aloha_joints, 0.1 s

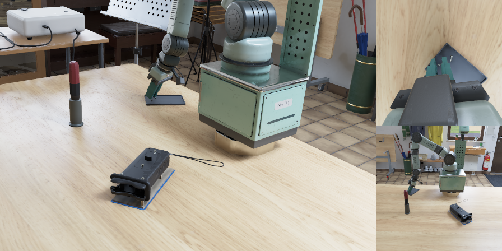R joints 103 57 17 131 7 -29 -33, 51 -443 791, 15 -39 -91, -94 -35 0, 16. Camera 1019 914 1405, -59 -70 -40, -78 63 6
[1.794, 0.992, 0.294, 2.282, 0.114, -0.512, -0.575, 0.17]

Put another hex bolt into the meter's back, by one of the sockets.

[1.708, 0.986, 0.284, 2.293, 0.331, -0.586, -0.450, 0.09]
